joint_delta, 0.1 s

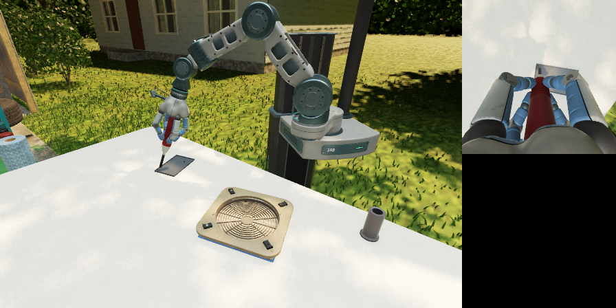R joints 45 74 33 93 -13 36 142, -10 -585 145, 2 -34 -94, -30 89 -33, 27, tips 0 -21 157, 24 0 156, 0 26 156, -23 0 157. Torso joints 579. Base. Camera 879 -498 523, -87 15 -47, 18 98 0

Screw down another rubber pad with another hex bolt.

R455623469621427347361485t501520490i460501471m504460471r536502477 B500500500
